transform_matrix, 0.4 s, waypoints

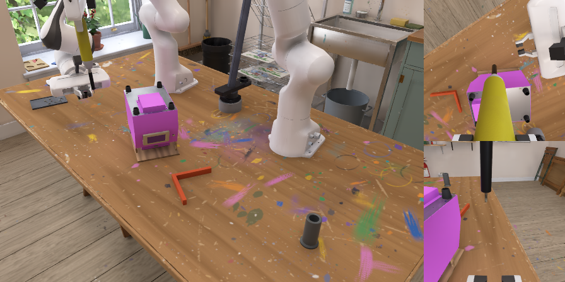R 566 -142 203, 21 95 -22, 98 -20 3, 12. L 575 -61 453, -1 1 -100, -52 -86 0, 34. Camera 1031 974 735, -58 -61 -54, -73 69 0
right matrix: 0.015 0.978 0.206 0.566 0.223 -0.204 0.953 -0.142 0.975 0.032 -0.221 0.203; gripper: 0.012
left matrix: 0.856 -0.517 -0.015 0.575 -0.517 -0.856 0.006 -0.061 -0.015 0.003 -1.000 0.453; gripper: 0.034

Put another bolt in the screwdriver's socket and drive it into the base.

right matrix: -0.056 0.982 0.178 0.560 0.565 -0.116 0.817 -0.258 0.823 0.147 -0.548 0.162
left matrix: 0.571 -0.821 -0.005 0.527 -0.821 -0.571 0.015 0.010 -0.015 -0.004 -1.000 0.442; gripper: 0.000
